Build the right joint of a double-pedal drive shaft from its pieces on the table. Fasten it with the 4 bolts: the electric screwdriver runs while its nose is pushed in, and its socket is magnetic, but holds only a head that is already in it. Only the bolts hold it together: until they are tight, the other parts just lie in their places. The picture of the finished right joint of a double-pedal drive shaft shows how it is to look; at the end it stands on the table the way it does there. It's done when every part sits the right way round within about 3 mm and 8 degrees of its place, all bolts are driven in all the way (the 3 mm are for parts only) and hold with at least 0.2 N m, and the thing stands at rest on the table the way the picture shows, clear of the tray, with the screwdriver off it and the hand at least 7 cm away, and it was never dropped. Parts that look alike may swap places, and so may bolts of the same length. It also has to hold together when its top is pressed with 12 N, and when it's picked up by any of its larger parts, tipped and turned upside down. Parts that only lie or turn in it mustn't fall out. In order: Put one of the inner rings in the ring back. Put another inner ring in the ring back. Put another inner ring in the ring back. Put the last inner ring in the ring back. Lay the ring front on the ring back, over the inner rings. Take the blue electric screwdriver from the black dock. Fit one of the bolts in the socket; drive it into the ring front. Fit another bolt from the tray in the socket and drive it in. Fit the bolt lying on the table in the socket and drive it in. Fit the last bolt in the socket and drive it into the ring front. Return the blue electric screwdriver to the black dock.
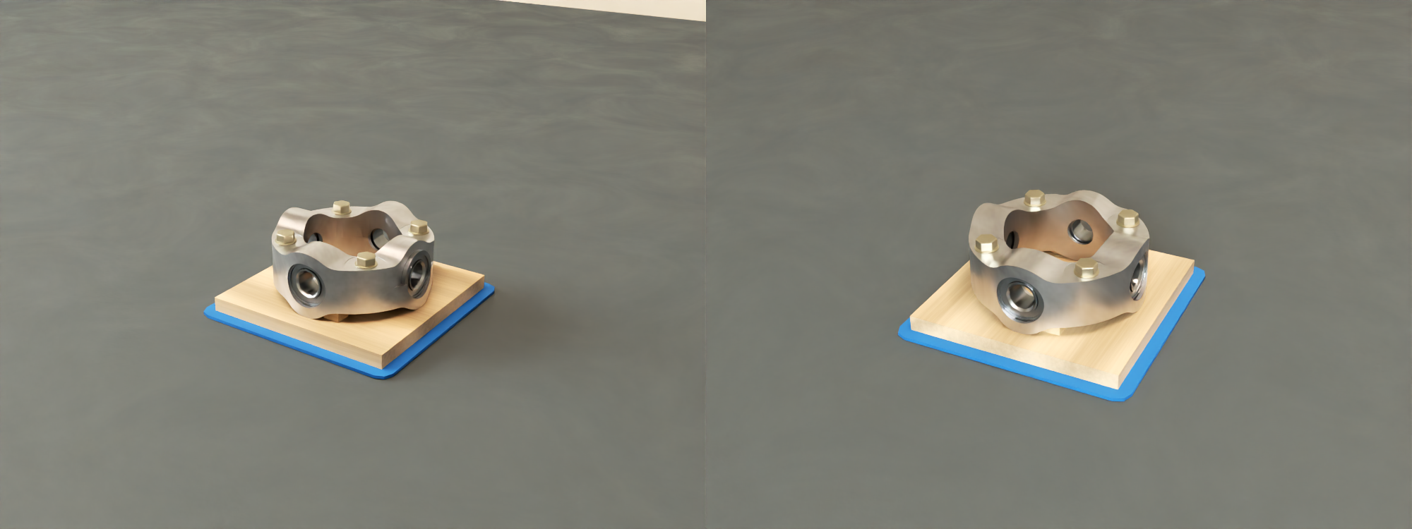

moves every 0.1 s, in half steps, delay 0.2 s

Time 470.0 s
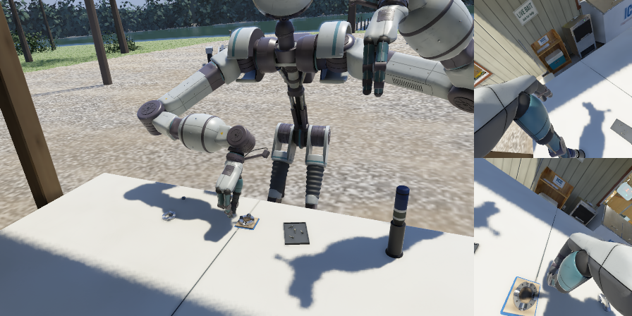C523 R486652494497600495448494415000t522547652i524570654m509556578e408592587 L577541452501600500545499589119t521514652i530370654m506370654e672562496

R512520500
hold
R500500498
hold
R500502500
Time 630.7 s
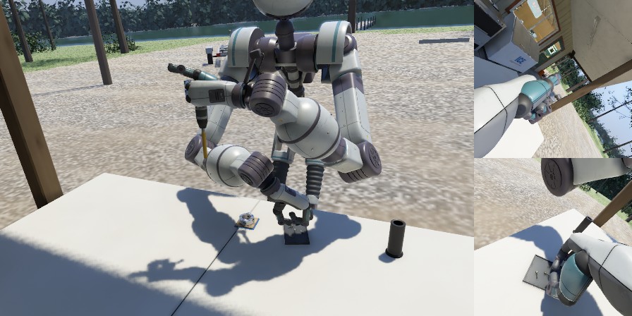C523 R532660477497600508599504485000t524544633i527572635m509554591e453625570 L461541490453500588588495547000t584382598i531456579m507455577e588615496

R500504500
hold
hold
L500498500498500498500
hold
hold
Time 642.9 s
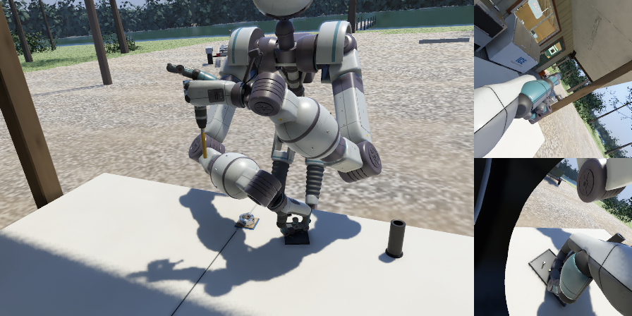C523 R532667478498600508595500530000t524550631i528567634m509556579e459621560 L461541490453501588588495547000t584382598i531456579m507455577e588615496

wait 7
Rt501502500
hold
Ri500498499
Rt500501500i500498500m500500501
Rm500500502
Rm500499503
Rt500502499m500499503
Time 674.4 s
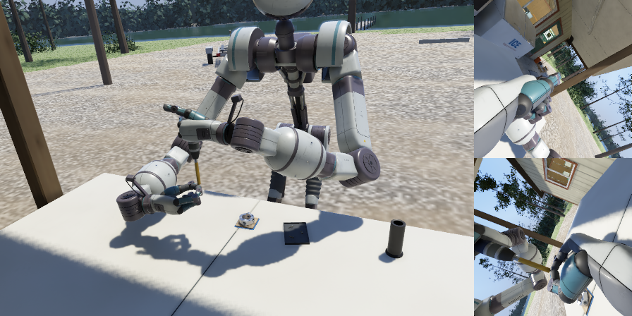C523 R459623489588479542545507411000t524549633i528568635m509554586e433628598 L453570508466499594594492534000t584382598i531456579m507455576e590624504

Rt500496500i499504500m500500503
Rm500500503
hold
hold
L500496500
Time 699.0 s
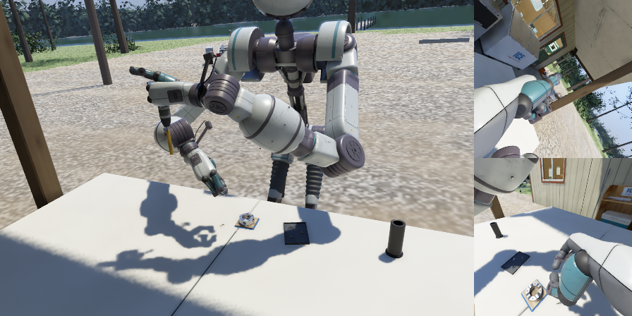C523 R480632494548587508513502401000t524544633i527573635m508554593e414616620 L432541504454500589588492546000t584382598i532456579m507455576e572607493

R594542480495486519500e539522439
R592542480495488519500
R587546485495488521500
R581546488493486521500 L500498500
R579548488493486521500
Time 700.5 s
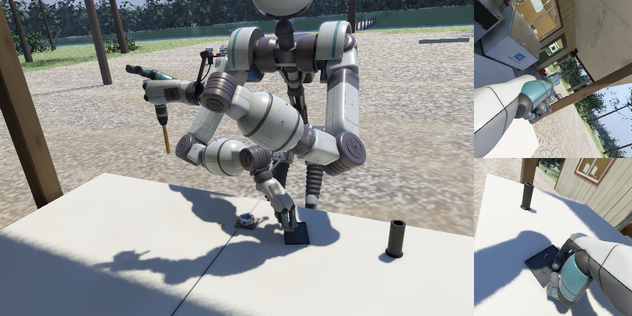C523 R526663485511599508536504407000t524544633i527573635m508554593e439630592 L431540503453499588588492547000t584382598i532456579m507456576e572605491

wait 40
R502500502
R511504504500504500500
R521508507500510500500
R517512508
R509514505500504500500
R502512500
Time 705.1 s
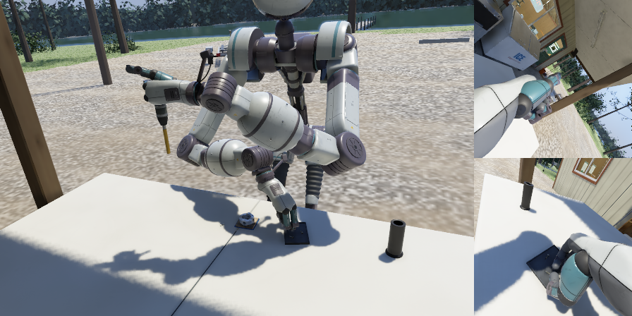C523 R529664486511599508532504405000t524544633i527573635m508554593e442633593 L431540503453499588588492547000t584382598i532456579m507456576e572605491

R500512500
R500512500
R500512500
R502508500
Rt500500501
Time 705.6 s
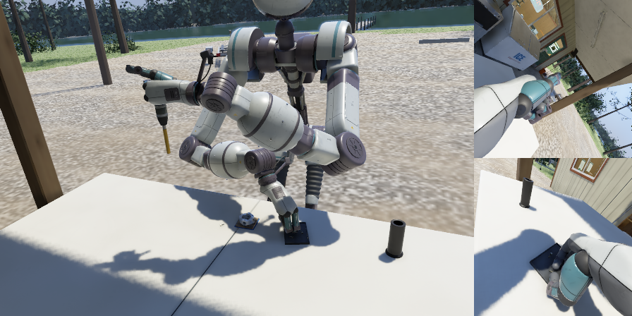C523 R529667486511599507531504405000t524544633i527573635m508554593e443634594 L431540503453499588588492547000t584382598i532456579m507456576e572605491

Ri500501502
hold
Ri500501501
Rt500502499i500498499m500500499
Rt500505498i500496498m500499496
hold
Ri500498500m500500496
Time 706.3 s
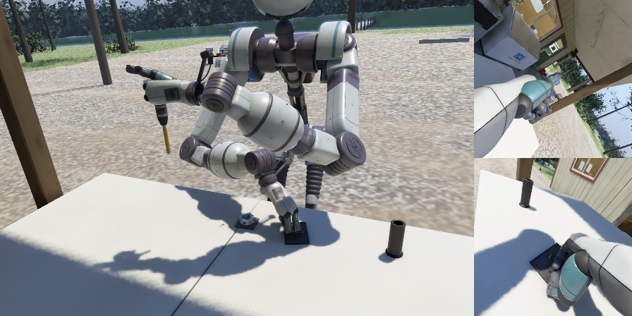C523 R530668486511599507531503405000t524546632i527570634m508554591e443634594 L431540503453499588588492547000t584382598i532456579m507456576e572605491

Ri500499501m500500496
Rt500501500m500500496
Ri500499500m500500496
Rt500502500i500499500m500500496
Rm500500496
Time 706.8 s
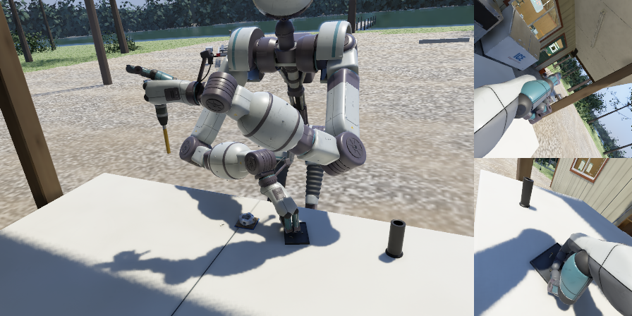C523 R530668486511599507531503405000t524549631i528568633m508553585e443634594 L431540503453499588588492547000t584382598i532456579m507456576e572605491

R498500502m500500496
R498496502i500498500m500501497
R500494500
Rt500502500m500502499
hold
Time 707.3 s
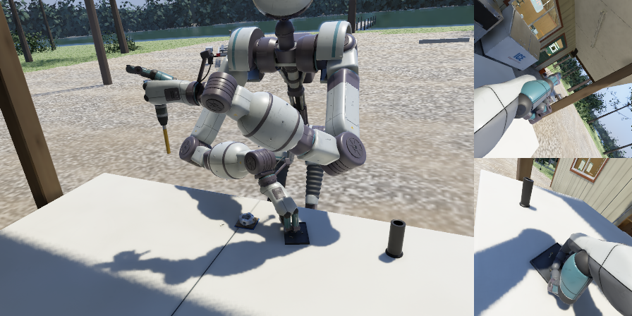C523 R529667486511599507531504405000t524550631i528567634m508554580e443634594 L431540503453499588588492547000t584382598i532456579m507456576e572605491

Rt501503499
Ri501497499
hold
hold
hold
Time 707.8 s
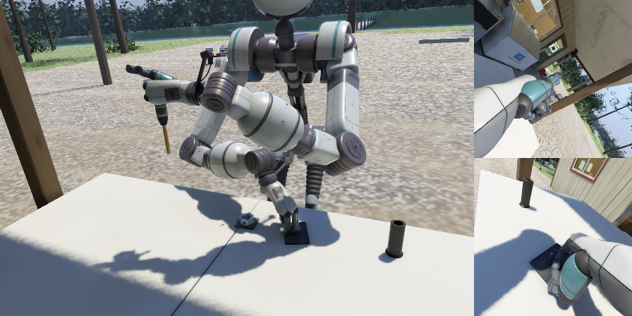C523 R529667486511599507531504405000t525550632i528567634m508556579e443634594 L431540503453499588588492547000t584382598i532456579m507456576e572605491

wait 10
Ri500498499
hold
hold
hold
hold
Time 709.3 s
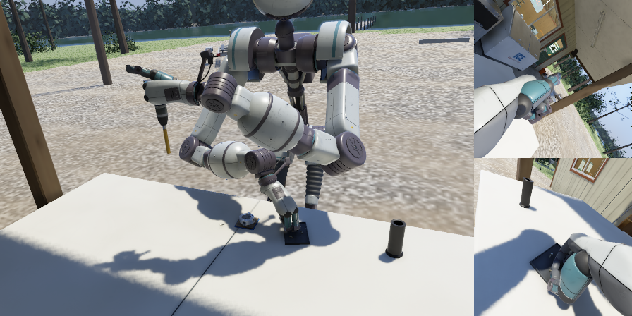C523 R529667486511599507531504405000t525550632i528567634m508556579e443634594 L431540503453499588588492547000t584382598i532456579m507456576e572605491

Rt500502499
Rt500501500i500499500
Rt500499500i500501500
hold
Rt500498500i500502500
Rt500496500i499504500m500499505
Rt500495501i499504501m500498508
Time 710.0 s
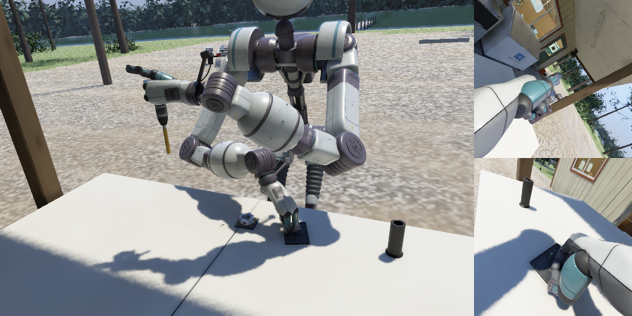C523 R529667486511599507531504405000t524549632i528568634m508556579e443634594 L431540503453499588588492547000t584382598i532456579m507456576e572605491

Ri499504501m500498509
R500498500m500500504
R496490499m500500503
R492482499m500500503e489488492
R490482498m500500503
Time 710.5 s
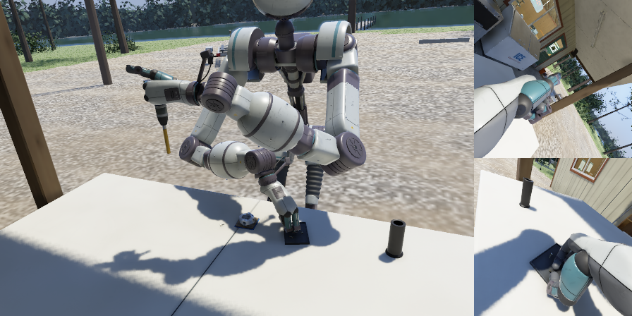C523 R529666486511599507531504405000t524544633i527573635m508554588e443633594 L431540503453499588588492547000t584382598i532456579m507456576e572605491

R487488496m500500503
R492494499m500501503
R496498501
R500500500
hold
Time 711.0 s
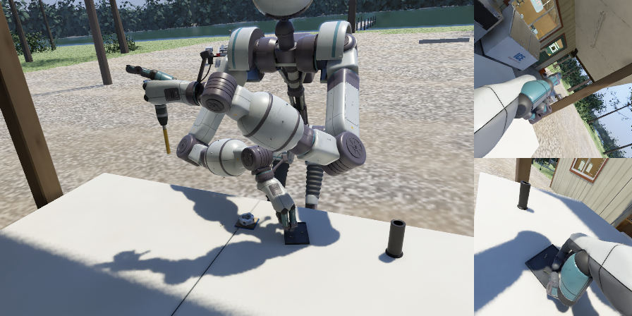C523 R527663485511599507531504405000t524544633i527573635m509554592e440631593 L431540503453499588588492547000t584382598i532456579m507456576e572605491

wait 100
R504500501502498500500
R515504504502496502500
R519506505502496502500 Lm500496493
R512510502
R504512499
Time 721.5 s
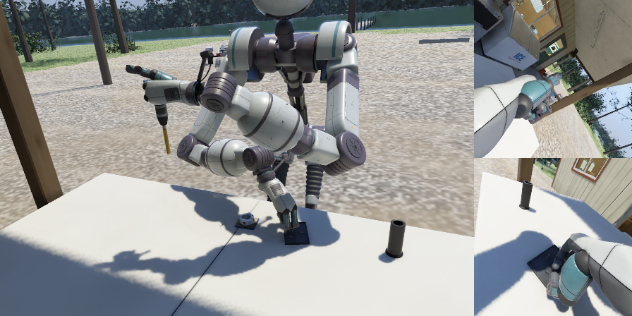C523 R529664486510599509533505406000t524544633i527573635m509554593e441632592 L431540503453499588588492547000t584382598i532456579m507456576e572605491

R500514500
R500512500
R500512500
R500510500
hold
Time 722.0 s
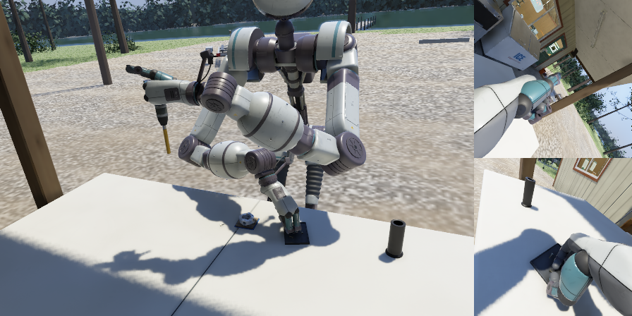C523 R530667486511599509533505406000t524544633i527573635m509554593e442632592 L431540503453499588588492547000t584382598i532456579m507456576e572605491

Ri500501501
Rt500499501i500501502
hold
hold
hold
Rt499499501i499502502
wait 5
Ri499503502
hold
hold
hold
Ri499503503
hold
hold
Rt500499500
hold
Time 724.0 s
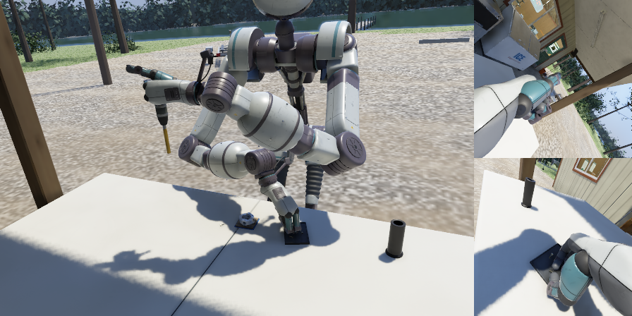C523 R530667486511599509533505406000t524543633i527572635m509554593e442633593 L431540503453499588588492547000t584382598i532456579m507456576e572605491

Ri499504502
hold
Rt501501500
hold
hold
hold
hold
hold
hold
Ri499504503
hold
hold
hold
hold
hold
Ri499505503
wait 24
Rt500502500i500500502
Rt500502499i500499500m500500499
Rt500504498i501497498m500499496
Rt500504498i501496498
Rm500500496
Ri500498500m500500496
Rt500502500m500500496
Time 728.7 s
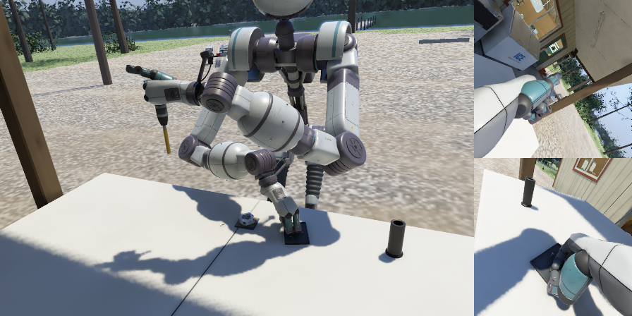C523 R530668486511599509533505406000t525548631i528568633m509554589e442633593 L431540503453499588588492547000t584382598i532456579m507456576e572605491

Ri500499501m500500496
Rm500500496
Ri500498500m500500496
Rt500502500m500500496
Ri500498500m500501497
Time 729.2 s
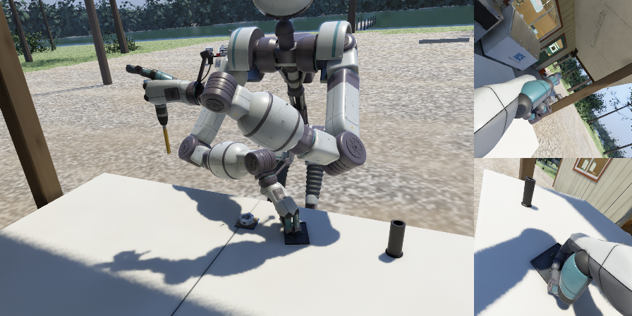C523 R530668486511599509533505406000t525549632i528567633m509554583e442633593 L431540503453499588588492547000t584382598i532456579m507456576e572605491

Rm500501498
R500500500m500502498
R500496502t500503499i500497499m500501499
hold
hold
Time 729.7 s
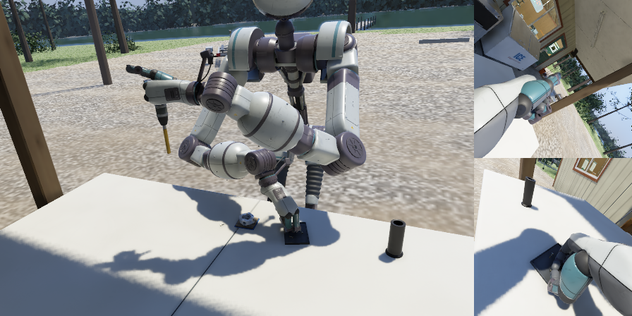C523 R530668486511599509533505406000t524550632i528567634m509556579e442633592 L431540503453499588588492547000t584382598i532456579m507456576e572605491

hold
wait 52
R500498500
R500492500t500502499i500498499
R500486500t500501500i500499500m500500501
R500480500m500499503
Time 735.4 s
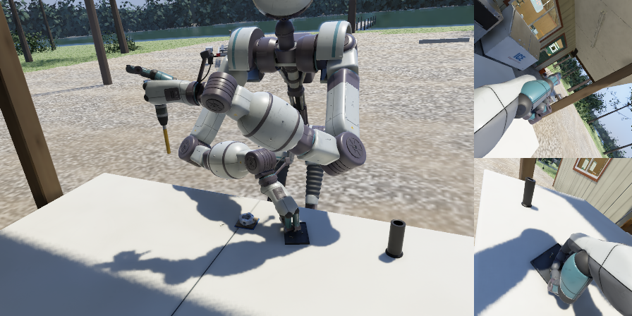C523 R530667486510599509533505406000t524550632i528567634m509556579e442632592 L431540503453499588588492547000t584382598i532456579m507456576e572605491

R500478500
R502484502m500499504
hold
R500500500m500500503
hold
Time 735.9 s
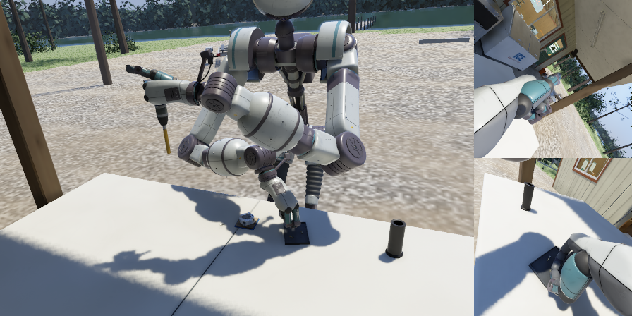C523 R530663486510599509533505406000t524550633i528567635m509555583e442632591 L431540503453499588588492547000t584382598i532456579m507456576e572605491

Rm500500502
hold
hold
Rm500500501
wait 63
R498490502502500498500
R495474507503500491500
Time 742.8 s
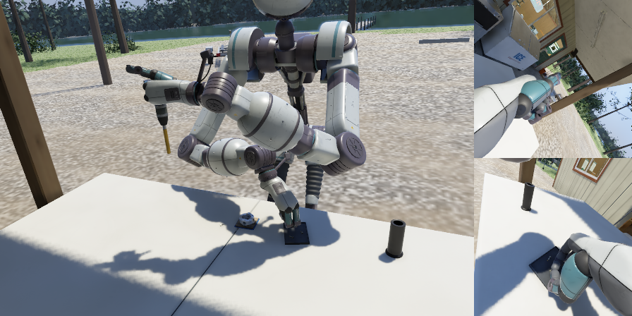C523 R530663486510599509533505406000t524550633i528567635m509555586e442632591 L431540503453499588588492547000t584382598i532456579m507456576e572605491

R486460516504502485500
R473454532507502477500
R462450546510502470500
R455446553511502466500
R449448552513502464500
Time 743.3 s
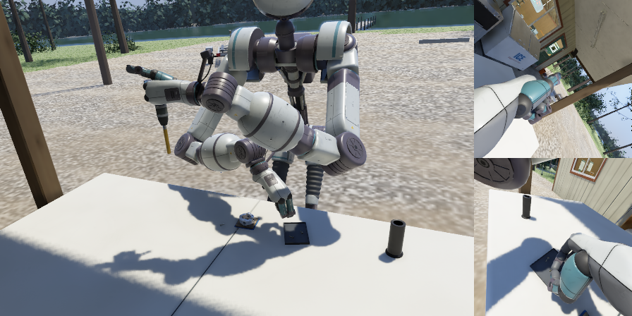C523 R526654491524596513533505406000t524550633i528567635m509555586e437630595 L431540503453499588588492547000t584382598i532456579m507456576e572605491

R446452545513502464500e451480566
R445458537513502464500
R444462531513500464500
R443468523512500462500
R441470513512502462500
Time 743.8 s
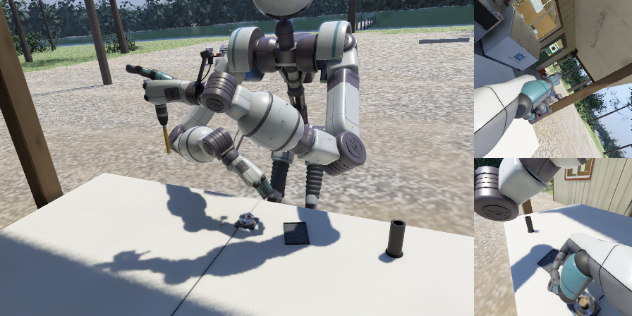C523 R514640504553582521532504405000t524550633i528567635m509555586e425626613 L431540503453499588588492547000t584382598i532456579m507456576e572605491

R436474506513502464500
R431476498513502464500
R428478491511502464500
R425480485511500464500
R424484479513500464500
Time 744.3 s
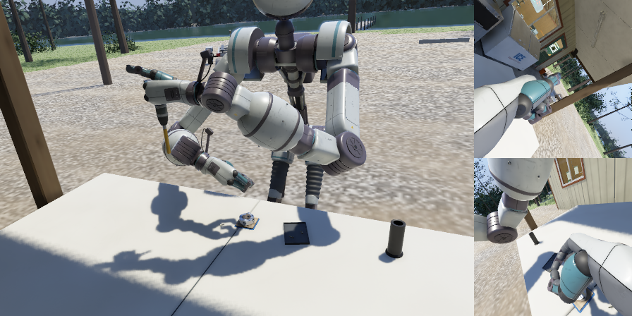C523 R498631506577558527532502405000t524550633i528567635m509555586e421625624 L431540503453500588588492547000t584382598i532456579m507456576e572605491

R425488475513502464500
R429492474511502464500
R435496473511500464500
R441496470511500464500
R441498468511500464500
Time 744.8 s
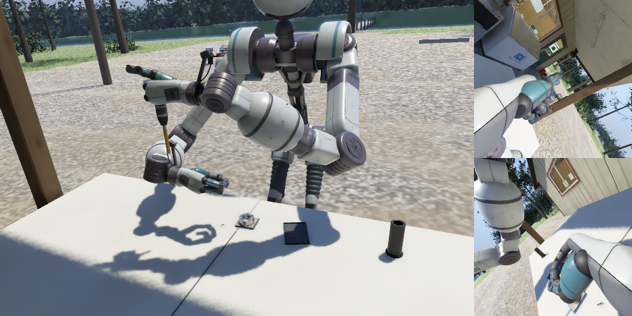C523 R478626500592527530531501405000t524550633i528567635m509555586e424627622 L431540503453500588588492547000t584382598i532456579m507456576e572605491

R443498468509500466500
R447500472509500468500
R456500476508500473500
R469500480507500481500
R482498487504500487500
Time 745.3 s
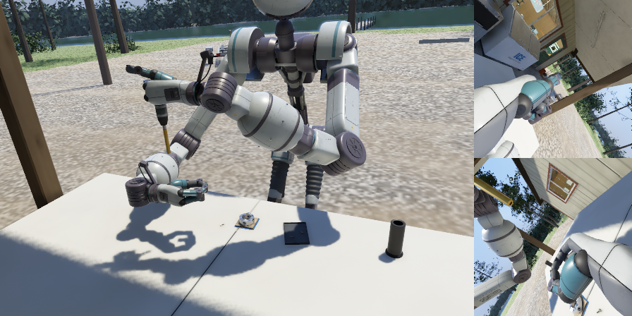C523 R462624492595492531531500405000t524550633i528567635m509555586e431630609 L431540503453499588588492547000t584382598i532456579m507456576e572605491

hold
hold
hold
R500500500
hold
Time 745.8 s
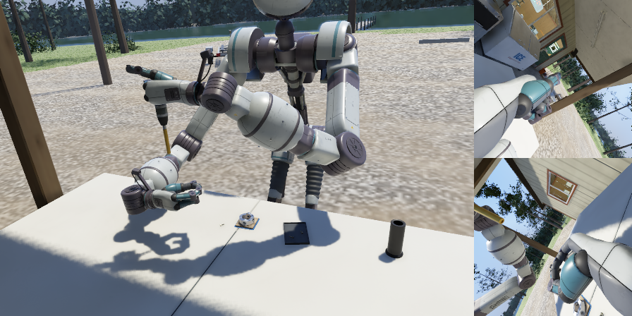C523 R460623490594486531531499405000t524550633i528567635m509555586e432630607 L431540503453499588588492547000t584382598i532456579m507456576e572605491

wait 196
R500496498501500510500 L512508502
R497494496501500522500 L531522505
R496494499499500522500 L550538509
R500498500 L561548513
L563560513
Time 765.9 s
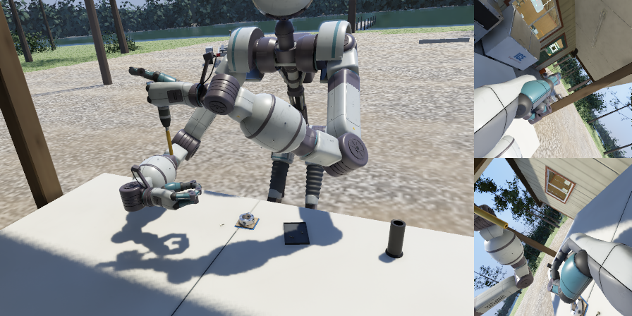C523 R459623489595493531531502405000t524550633i528567635m509555586e429628607 L433543503453500588588492547000t584382598i532456579m507456576e576607492

L560570511
L544572510
L525566506500502500500e537536529
L511552504
L504540501498502500500
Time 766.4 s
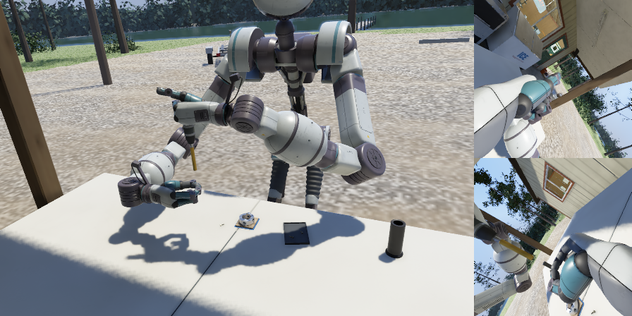C523 R459623489595497531531504405000t524550633i528567635m509555586e428627607 L449561507452499588588492548000t584382598i532456579m507456575e594621501

L502522500
L500508500
hold
hold
hold
